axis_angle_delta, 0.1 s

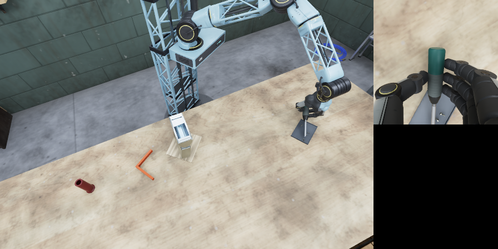R 834 82 71, -13 29 -95, 91 42 0, 25, tips 0 -26 175, 30 23 178, 0 23 177, -30 23 178. Base. Camera 770 -830 970, -42 39 -82, 78 62 -10

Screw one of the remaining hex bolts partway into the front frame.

position: -1.3 0.1 0.2; rotation: -0.09 0.09 0.99 2.5; gripper: 1.1; thumb: 0.0 2.3 -0.9; index: 0.0 -1.3 -0.4; middle: 0.0 -1.2 -0.3; ring: 0.0 -1.3 -0.4
base: 0.0 0.0 0.0
